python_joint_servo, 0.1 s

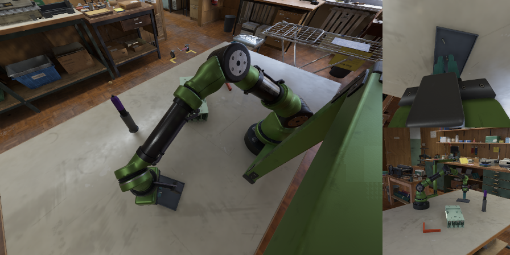R joints -45 53 42 79 -57 73 25, 172 480 39, 0 0 -100, 74 -67 0, 13. Camera 31 449 536, 41 -41 -81, -71 -71 0
arm.servo_j([-0.786, 0.927, 0.727, 1.385, -0.998, 1.271, 0.438])
arm.gripper.move(0.013)

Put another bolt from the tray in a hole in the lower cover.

arm.servo_j([-0.763, 0.916, 0.751, 1.448, -1.013, 1.235, 0.512])
